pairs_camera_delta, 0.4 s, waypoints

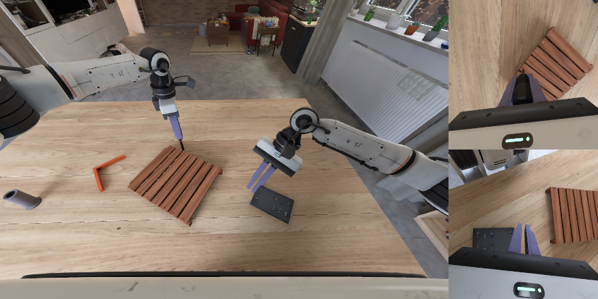R 96 125 504, -40 77 49, -77 -58 27, 9. L -183 -66 596, 0 65 76, 32 72 -61, 29. Base. Head 0 50. Camera 582, 0 -64 -77

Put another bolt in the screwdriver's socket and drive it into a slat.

R: position x=+71 y=+17 z=+14 rotation rx=+17.8 ry=+11.3 rz=-20.8 grip=+1 | L: position x=+0 y=+2 z=+1 rotation rx=+0.1 ry=-0.2 rz=+0.1 grip=-29
